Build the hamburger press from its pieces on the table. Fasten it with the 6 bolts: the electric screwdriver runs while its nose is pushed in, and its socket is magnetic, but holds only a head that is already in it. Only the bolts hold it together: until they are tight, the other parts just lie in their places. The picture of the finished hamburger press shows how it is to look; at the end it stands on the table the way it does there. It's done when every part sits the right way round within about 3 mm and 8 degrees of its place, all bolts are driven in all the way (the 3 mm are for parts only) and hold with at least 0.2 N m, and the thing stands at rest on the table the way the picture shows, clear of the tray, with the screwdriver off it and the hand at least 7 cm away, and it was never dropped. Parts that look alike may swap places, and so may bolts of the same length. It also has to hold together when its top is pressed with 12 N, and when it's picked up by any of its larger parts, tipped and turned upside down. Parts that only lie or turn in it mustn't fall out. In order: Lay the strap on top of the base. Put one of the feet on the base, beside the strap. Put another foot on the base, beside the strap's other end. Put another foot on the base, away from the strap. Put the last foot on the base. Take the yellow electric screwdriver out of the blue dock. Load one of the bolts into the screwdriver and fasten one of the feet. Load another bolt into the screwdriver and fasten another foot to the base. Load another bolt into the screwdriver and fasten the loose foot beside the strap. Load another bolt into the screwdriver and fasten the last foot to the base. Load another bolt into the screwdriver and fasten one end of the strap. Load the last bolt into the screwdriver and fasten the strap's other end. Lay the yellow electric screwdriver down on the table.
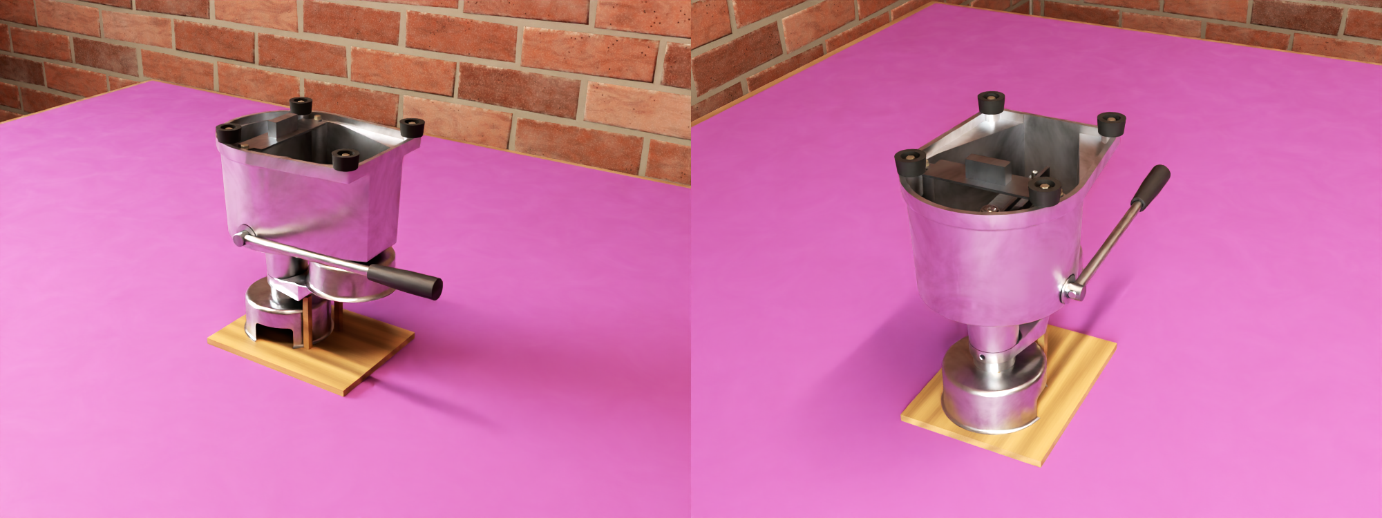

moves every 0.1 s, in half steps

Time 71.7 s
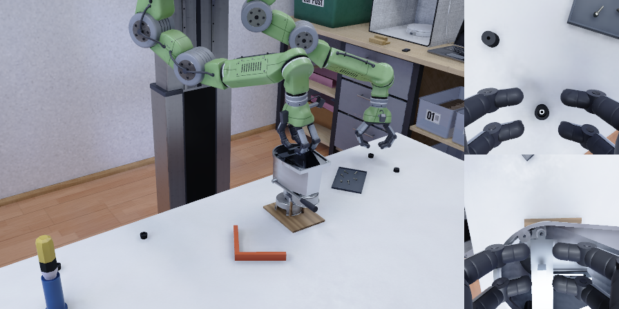C527 R548660575511599508550501413020t518482631i518518630m482518631r482482631e473610607 L627698656497598478400499510034t518525631i518475630m482475630r482525630e559605673

L496518500
L496532500502500499500
L496540502
L496538502
L498526501
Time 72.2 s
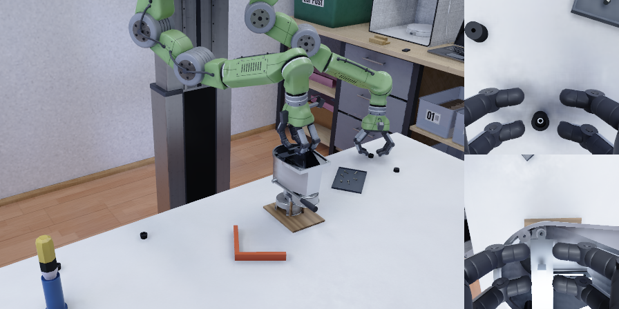C527 R548660575511599508550501413020t518482631i518518630m482518631r482482631e473610607 L627706656497598479400499510032t518524631i518476630m482476630r482524630e561608673

L497514499
L498506501
L496502500
hold
Lt500496500i500505500m500505500r500495500
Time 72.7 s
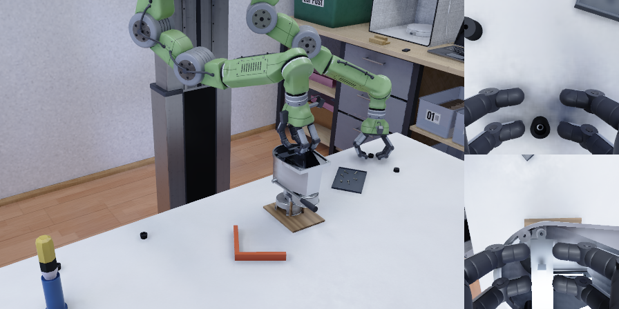C527 R548660575511599508550501413020t518482631i518518630m482518631r482482631e473610607 L627708656497598479400499510032t518524631i518476630m482476630r482524630e561608673

L498500501
Lt500496500
L498500501t500497500i500505500m500505500r500495500
Li500505500m500505500r500495500
Lt500498500
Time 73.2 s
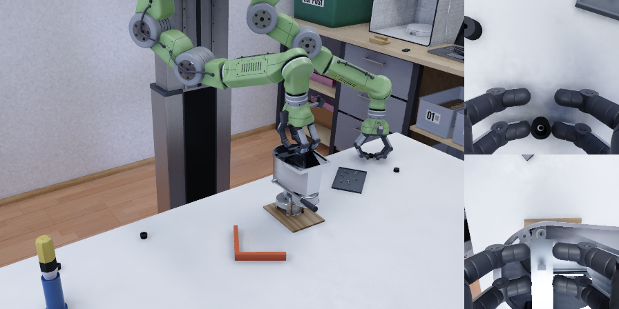C527 R548660575511599508550501413020t518482631i518518630m482518631r482482631e473610607 L627709656497598479400499510020t518519631i518483630m482482630r482517630e562608673

Lt500497500i500505500m500502500r500498500
Lt500496500i500505500m500499500r500501500
Lt500496500i500505500
Lt500496500i500505500
Lt500496500i500505500
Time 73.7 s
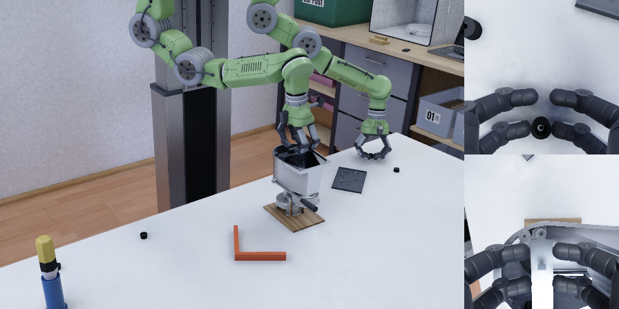C527 R548660575511599508550501413020t518482631i518518630m482518631r482482631e473610607 L627708656497598479400499510009t518514631i518489630m482482631r482518631e562608673

Lt500496500i500505500
Lt500496500i500505500
Lt500497500
Lt500497500
Lt500497500
Lt500496500
Lt500496500
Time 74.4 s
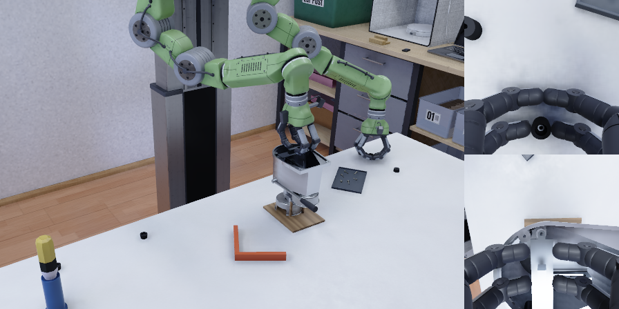C527 R548660575511599508550501413020t518482631i518518630m482518631r482482631e473610607 L627708656497598479400499510000t518507632i518494631m482482631r482518631e562608673

Lt500499498i500504498m500503499r500497499
Lt500497497i500508496m500507497r500493497
Lt500495495i500512493m500511495r500489495
Lt500494496i500512493m500511495r500489495
hold
hold
Lt500494496
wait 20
R498496501 L498494501
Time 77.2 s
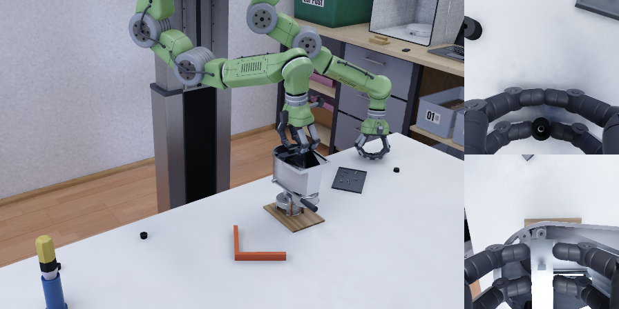C527 R548660575511599508550501413020t518482631i518518630m482518631r482482631e473610607 L627709656497598479400499510000t518507630i518496630m482484630r482515630e562608673

R496488500 L497490499
R491480495500502500500 L497480497
R481474487500504500500 L492470493501502502500
R467470476501510502500t500495500i500505500m500505500r500495500e491496495 L484462481501504502500
R452470463502516504500t500493500i500507500m500507500r500493500 L474456463502504504500
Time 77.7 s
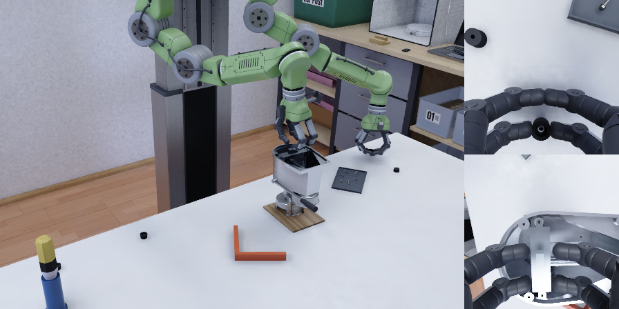C527 R544655573511599507547501412021t518481631i518519630m482519631r482481631e471609607 L625703654496598480401499511000t518507630i518496630m482484630r482515630e559606672

R435476451503522505500 L464452446503506507500
R422484441503526505500 L454450433506508508500
R415492436503530505500 L446452426506510508500
R412498437503530507500 L441454424506510508500
R411506440503532507500 L440456422505510511500e480492485
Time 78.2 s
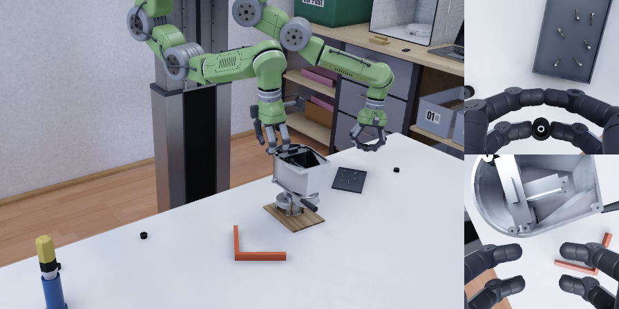C527 R525651557509599508525506403034t518475631i518525630m482525631r482475631e465606606 L614691637490598485402492518000t518507630i518496630m482485630r482515630e552600668

R412514444503532505500 L440460422505510511500e483504486
R412524448503532505500 L438462423505510511500e487506486
R412530448502532504500 L436460424505510511500e491504485
R409536452503532503500 L437458426504510509500e492504484
R411538455503530503500 L437456426503510507500e492504484
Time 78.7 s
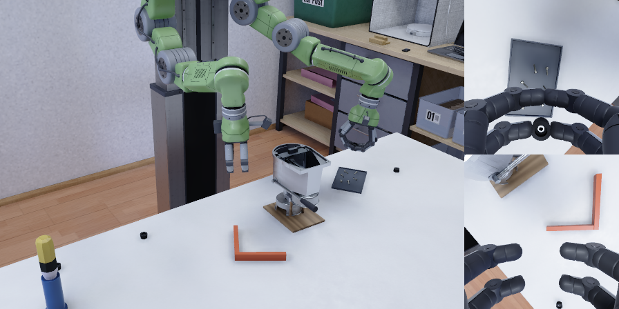C527 R502658543508599509495510401034t518475631i518525630m482525631r482475631e460610604 L598680617481598492405484526000t518507630i518496630m482485630r482515630e547601665

R410540458501530502500e483510497 L438452427503508505500e491502485
R408542459498530501500 L437450430502508504500
R407540461498532501500 L437446435498508501500e490500487
R408540463496532502500e484516494 L434444438497508499500e487508491
R406538464496530502500 L431440442497506497500e486510493
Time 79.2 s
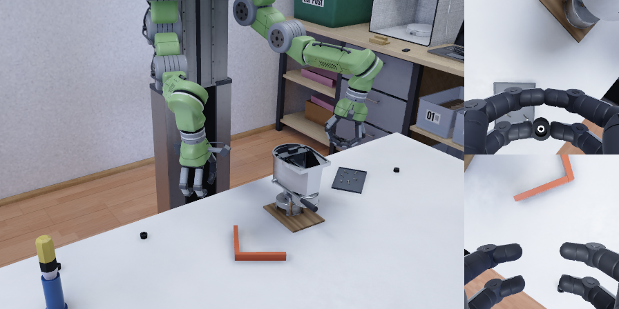C527 R478669532511599508467511406034t518475631i518525630m482525631r482475631e455614603 L581667599481598495407484533000t518507630i518496630m482485630r482515630e544602662

R404534465495530503500 L430438444496506495500
R403534468494532501500 L427444448496506495500
R402530468492532502500 L424446449493506494500
R403528468492532502500 L422456450491504495500
R403526468492532502500e480502481 L417464450491504495500
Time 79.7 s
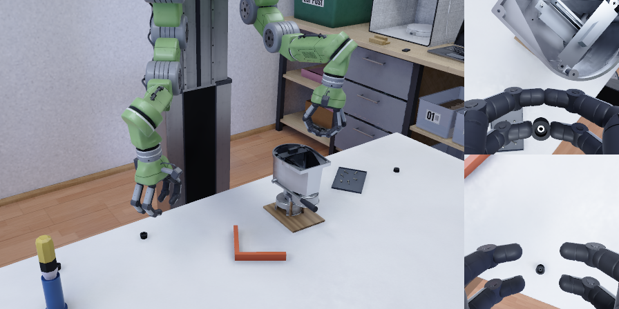C527 R452678522512599501442508419034t518475631i518525630m482525631r482475631e451617599 L562653585487599490408491538000t518507630i518496630m482485630r482515630e540602661

R403526466492532502500 L415478449491506495500
R402528464492532502500 L412492448489506496500
R404530463492534502500 L418504452490506498500
R405528462490534502500 L428510458490504498500
R405530462490534502500 L444512469493504499500
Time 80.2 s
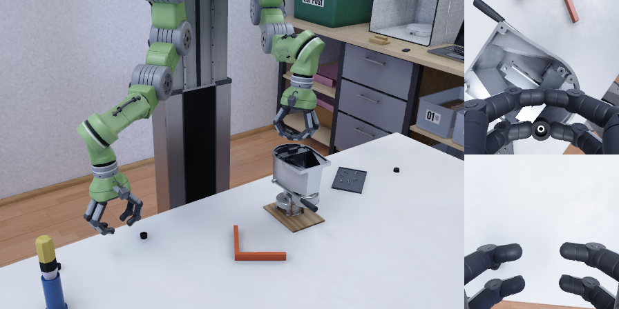C527 R426686512511599492421504439034t518475631i518525630m482525631r482475631e443617591 L541651571491598484409498542000t518507630i518496630m482485630r482515630e536602657

R407532461492532502500e462490460 L461508483
R408532463492532502500 L479504492
R407532466492532502500 L493502499498500501500
R414530471492530502500e456484461
R422524474492528502500
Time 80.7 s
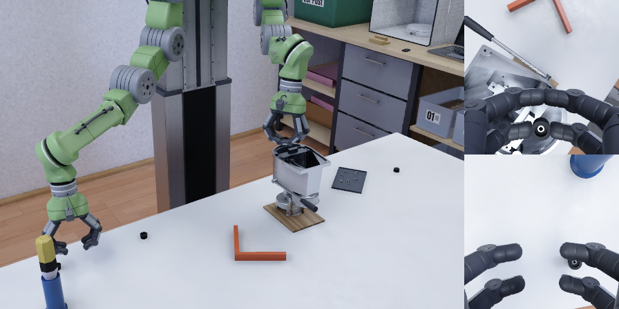C527 R402695503508598484407502464034t518475631i518525630m482525631r482475631e432614580 L535653568491598482410499543000t518507630i518496630m482485630r482515630e535603656

R441516481493522503500
R459508488495514503500
R477502493496508502500e488488488
hold
hold
